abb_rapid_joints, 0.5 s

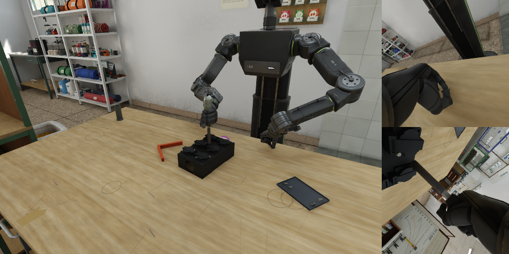R joints 40 20 -52 90 -9 -33 -42, 671 -38 217, 96 -24 -11, 23 96 -16, 0, tips 30 53 86, 17 30 59, 5 26 63, -7 22 59, -18 23 58. L joints 54 45 -85 91 102 -72 -96, 376 164 22, -3 3 -100, 69 72 0, 0, tips 15 -33 90, 16 -45 91, 5 -37 56, -8 -35 51, -18 -34 45. Torso joints 751. Base. Camera 1338 426 577, -72 -55 -42, -59 81 -5
T_ROB_R: MoveAbsJ [39.5,19.8,-51.8,89.9,-8.8,-33.2,-42.3], vmax, fine, tool0;
T_ROB_R: g_MoveTo 0.0;
T_ROB_R: Set_thumb [29.8,53.2,86.0];
T_ROB_R: Set_index [16.6,30.0,59.1];
T_ROB_R: Set_middle [4.9,26.4,62.8];
T_ROB_R: Set_ring [-7.4,22.4,59.1];
T_ROB_R: Set_little [-17.7,22.8,58.4];
T_ROB_L: MoveAbsJ [53.6,45.4,-85.4,91.3,102.1,-72.3,-96.5], vmax, fine, tool0;
T_ROB_L: g_MoveTo 0.0;
T_ROB_L: Set_thumb [14.7,-32.9,89.9];
T_ROB_L: Set_index [15.8,-45.2,90.8];
T_ROB_L: Set_middle [5.2,-37.2,56.2];
T_ROB_L: Set_ring [-8.2,-35.0,50.7];
T_ROB_L: Set_little [-18.1,-34.1,45.4];
Set_torso [751.2];
Set_base [0.0,0.0,0.0];

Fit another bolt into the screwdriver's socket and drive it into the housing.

T_ROB_R: MoveAbsJ [43.2,22.4,-57.5,97.5,8.3,-38.0,-43.9], vmax, fine, tool0;
T_ROB_R: Set_thumb [28.8,55.2,85.3];
T_ROB_R: Set_index [16.4,37.0,47.1];
T_ROB_R: Set_middle [5.2,38.3,45.7];
T_ROB_R: Set_ring [-9.0,37.3,44.4];
T_ROB_R: Set_little [-19.0,33.9,36.4];
T_ROB_L: MoveAbsJ [43.7,55.5,-80.1,104.5,95.2,-43.7,-94.3], vmax, fine, tool0;
T_ROB_L: Set_thumb [15.2,-34.7,88.8];
T_ROB_L: Set_index [16.3,-43.2,89.4];
T_ROB_L: Set_middle [5.1,-37.4,55.8];
T_ROB_L: Set_ring [-8.2,-35.0,50.9];
T_ROB_L: Set_little [-17.6,-34.0,44.7];
Set_base [0.0,0.1,0.0];
